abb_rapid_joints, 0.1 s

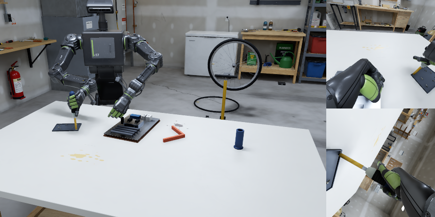R joints 58 13 -77 75 -18 -86 9, 642 -151 912, 40 -88 -26, 90 43 -7, 0, tips 65 97 77, 22 31 74, 5 28 63, -11 28 59, -27 38 70. L joints 75 30 -96 58 119 -31 13, 638 96 857, -17 -62 -77, -98 15 10, 0, tips 21 -44 80, 17 -47 124, 6 -44 74, -10 -40 66, -22 -38 60. Torso joints 422. Base. Camera 2140 318 1476, -93 5 -36, 5 100 0
T_ROB_R: MoveAbsJ [57.5,12.8,-77.0,75.0,-17.8,-86.1,8.9], vmax, fine, tool0;
T_ROB_R: g_MoveTo 0.0;
T_ROB_R: Set_thumb [64.7,96.9,77.3];
T_ROB_R: Set_index [21.5,30.9,74.4];
T_ROB_R: Set_middle [5.3,28.4,62.6];
T_ROB_R: Set_ring [-10.9,27.7,58.6];
T_ROB_R: Set_little [-27.3,37.7,70.4];
T_ROB_L: MoveAbsJ [74.7,30.1,-95.5,58.1,118.6,-30.8,13.5], vmax, fine, tool0;
T_ROB_L: g_MoveTo 0.0;
T_ROB_L: Set_thumb [21.5,-44.1,80.4];
T_ROB_L: Set_index [17.3,-47.0,124.1];
T_ROB_L: Set_middle [6.1,-43.5,74.3];
T_ROB_L: Set_ring [-10.3,-40.1,65.6];
T_ROB_L: Set_little [-22.2,-38.5,59.6];
Set_torso [422.1];
Set_base [0.0,0.0,0.0];

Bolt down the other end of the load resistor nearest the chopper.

T_ROB_R: MoveAbsJ [57.6,13.0,-76.7,75.7,-17.7,-86.5,8.6], vmax, fine, tool0;
T_ROB_R: g_MoveTo 0.5;
T_ROB_R: Set_thumb [64.1,95.8,79.6];
T_ROB_R: Set_index [20.9,31.3,70.2];
T_ROB_R: Set_middle [5.5,30.7,58.9];
T_ROB_R: Set_ring [-11.0,29.7,55.4];
T_ROB_R: Set_little [-27.5,38.7,68.1];
T_ROB_L: MoveAbsJ [74.7,30.1,-95.6,58.2,118.6,-30.8,13.5], vmax, fine, tool0;
T_ROB_L: Set_thumb [21.5,-44.1,80.3];
T_ROB_L: Set_index [16.9,-46.9,124.0];
T_ROB_L: Set_middle [6.2,-43.4,75.0];
T_ROB_L: Set_ring [-10.3,-40.0,65.5];
T_ROB_L: Set_little [-22.2,-38.4,59.5];
